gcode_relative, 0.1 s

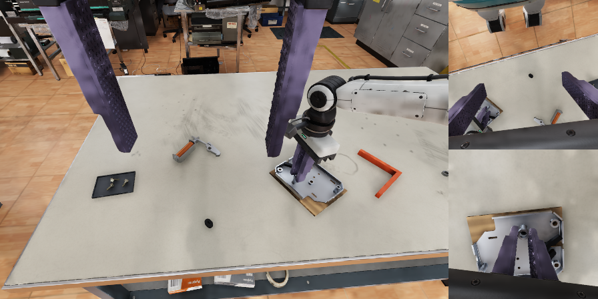R 555 -191 811, -1 0 -100, 93 37 -1, 18. L 304 34 1167, 0 0 -100, 0 100 0, 128. Base. Camera 152 4 1303, 71 3 -70, 4 -100 0

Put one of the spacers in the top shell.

T1 G91 G1 X-0.8 Y-0.8 Z-1.8 A0.0 B0.0 C0.0 S0.1
